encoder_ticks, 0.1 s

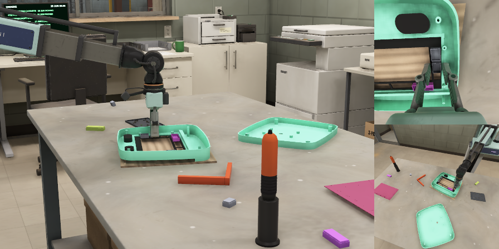R joints 20 78 102 101 -1 -78 -4, 657 -220 36, -1 0 -100, 27 96 0, 28. Torso joints 675. Base. Camera 70 -1856 473, 38 89 -23, 92 -40 -1
2271,2931,102,101,2038,1159,2005,28,675,0,0,2048

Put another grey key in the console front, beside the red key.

2272,2952,101,101,2037,1135,2009,28,675,0,0,2048
